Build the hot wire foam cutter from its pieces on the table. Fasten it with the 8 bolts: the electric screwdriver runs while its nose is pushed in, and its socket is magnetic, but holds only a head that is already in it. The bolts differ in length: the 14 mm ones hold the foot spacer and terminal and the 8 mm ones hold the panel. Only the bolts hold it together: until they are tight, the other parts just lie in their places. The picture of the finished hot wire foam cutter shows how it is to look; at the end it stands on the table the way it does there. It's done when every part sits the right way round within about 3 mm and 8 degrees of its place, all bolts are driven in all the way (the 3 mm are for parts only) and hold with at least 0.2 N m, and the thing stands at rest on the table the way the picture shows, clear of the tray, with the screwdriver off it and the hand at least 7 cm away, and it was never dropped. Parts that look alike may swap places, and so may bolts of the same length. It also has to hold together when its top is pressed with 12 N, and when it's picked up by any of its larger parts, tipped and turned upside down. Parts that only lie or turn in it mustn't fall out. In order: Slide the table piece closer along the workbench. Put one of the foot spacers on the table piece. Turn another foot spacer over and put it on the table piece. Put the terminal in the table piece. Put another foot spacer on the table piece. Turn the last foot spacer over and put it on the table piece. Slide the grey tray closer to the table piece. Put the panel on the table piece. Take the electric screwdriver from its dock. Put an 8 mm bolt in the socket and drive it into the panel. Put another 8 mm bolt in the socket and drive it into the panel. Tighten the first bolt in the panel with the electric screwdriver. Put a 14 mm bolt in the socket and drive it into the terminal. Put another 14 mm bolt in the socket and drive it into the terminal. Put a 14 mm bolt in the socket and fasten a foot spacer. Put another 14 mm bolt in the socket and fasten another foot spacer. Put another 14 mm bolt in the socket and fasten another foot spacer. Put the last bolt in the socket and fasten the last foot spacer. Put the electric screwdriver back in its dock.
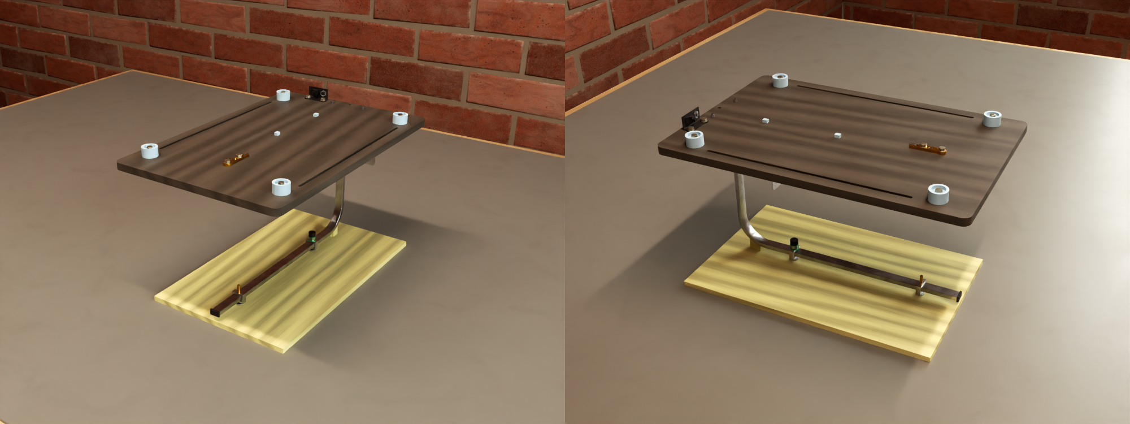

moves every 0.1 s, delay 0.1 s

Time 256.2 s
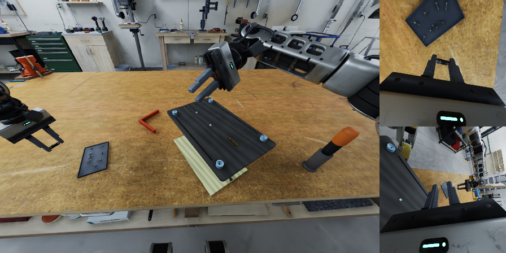C542 R502540323429546446447415498023e589526299 L380590323512599501453507412030e373532251 E498542

L550481498504526495500
L549481498504525494500
R500500500 L550481497505525494500
L550481497505525495500
L550481498506525495500e505493512
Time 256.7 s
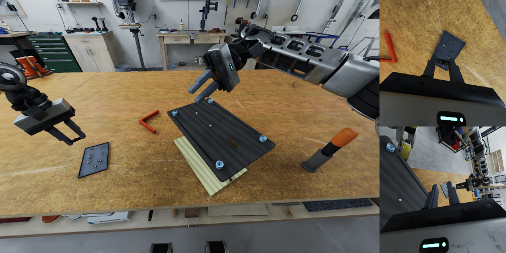C542 R502540323429546446447415497023e589526299 L407580322521598501419518444030e373530252 E498542

L550481498506525495500
L550481497507525495500
L550481497507525495500
L550481497507524495500e510492518
Re499501500 L550481497508524495500
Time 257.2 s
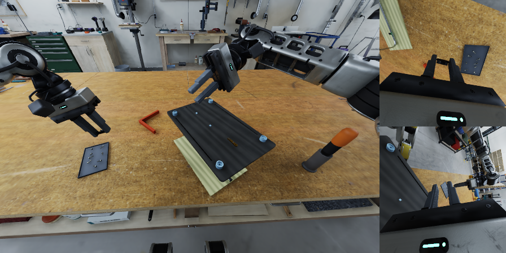C542 R502540323429546446447415497023e589526299 L434569321530595501405530488030e376527260 E498542

L549480498509524495500
R500498500500500500500 L549480498509524495500
L550482498509524495500
R500501500 L550482498510524495500
L549481499511524495500
